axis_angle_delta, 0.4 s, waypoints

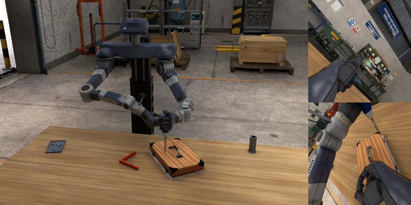R 427 260 178, -53 77 -36, 82 38 -42, 0, tips 18 40 106, 20 50 107, 7 45 63, -10 43 56, -22 42 51. L 704 251 308, 41 -91 8, -90 -42 -11, 0, tips 64 -96 79, 22 -42 78, 5 -39 76, -11 -38 75, -29 -48 77. Base. Camera 2122 531 946, -92 -18 -35, -19 98 -1

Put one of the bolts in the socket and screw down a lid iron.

right position: 2.3 3.4 1.5; rotation: 0.14 -0.27 -0.95 9.0; thumb: 0.0 0.4 -0.2; index: 0.0 -0.4 -0.2; middle: 0.0 0.0 0.0; ring: 0.0 0.0 0.0; little: 0.0 0.0 0.0
left position: 5.2 5.1 -1.6; rotation: 0.01 -0.05 1.00 5.0; thumb: 0.0 0.0 0.0; index: 0.0 -0.1 -0.5; middle: 0.0 -0.1 -0.7; ring: 0.0 -0.1 -0.5; little: 0.0 0.1 -0.2
base: 0.0 0.0 0.0
